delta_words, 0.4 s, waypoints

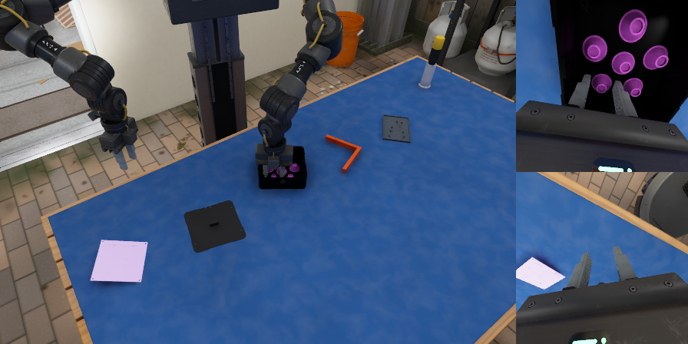R -396 742 817, 0 100 -1, 29 1 96, 38. L 35 858 855, 0 100 0, 100 0 -10, 38. Base. Camera 873, -1 70 72, 100 2 0

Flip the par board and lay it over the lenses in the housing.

R right 1 down 18 near 61 tipnear 20 ccw 7 L right 13 up 52 away 8 tipaway 0 B500500500
